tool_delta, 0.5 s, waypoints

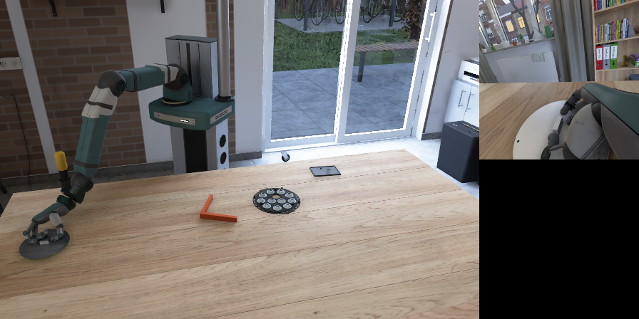R -625 791 1001, 17 61 -77, -97 -2 -23, 23, tips 17 21 107, 16 73 108, 6 43 74. Base. Camera 803, 0 45 90, 100 1 0

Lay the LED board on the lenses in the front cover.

R498499498523445470499t499500500i500500500m500500500 B500500500
